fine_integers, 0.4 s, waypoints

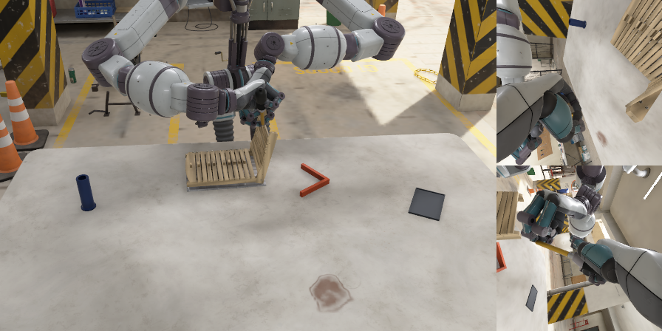R 670 -196 357, 41 74 -53, -61 66 45, 0, tips 86 117 97, 31 58 100, 7 49 86. L 564 -202 272, 76 7 -64, 5 98 17, 0, tips 25 -50 133, 28 -67 135, 9 -55 83. Base. Camera 1711 -815 966, -75 37 -54, 44 90 0
67016,-19571,35738,-5747,22142,9142,0,8589,11671,9749,3139,5757,10014,657,4853,8633,56362,-20230,27203,1481,22675,1717,0,2529,-5044,13326,2848,-6656,13470,887,-5462,8307,0,0,0

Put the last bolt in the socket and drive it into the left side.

66924,-19525,35727,-5677,22167,9120,0,8334,11761,9833,3153,5812,9678,745,5106,8090,56423,-20508,27880,1455,22949,1826,0,2416,-5328,13160,2850,-6249,13270,886,-5462,8340,14,-64,7
